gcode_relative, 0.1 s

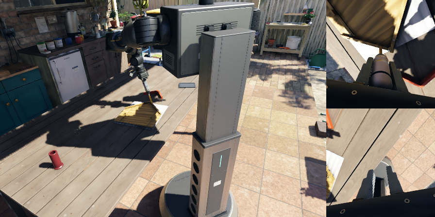R 451 -171 237, 0 0 -100, 0 -100 0, 25. L 532 153 153, -22 -19 -96, 98 0 -22, 32. Base. Camera -753 518 767, 80 -30 -51, -38 -93 -4

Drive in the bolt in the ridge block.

T2 G91 G1 X4.5 Y3.1 Z-2.5 A-1.8 B2.2 C0.2 S0.2
